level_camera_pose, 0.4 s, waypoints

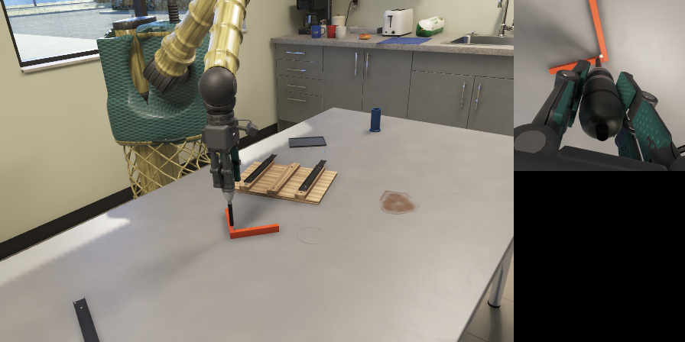R -103 442 923, 0 100 0, -35 0 -94, 33. Base. Camera 1374, -3 42 91, 100 6 0
R474611481500600500465500406033 B500500500

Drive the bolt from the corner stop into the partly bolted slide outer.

R476611480500600499465499406000
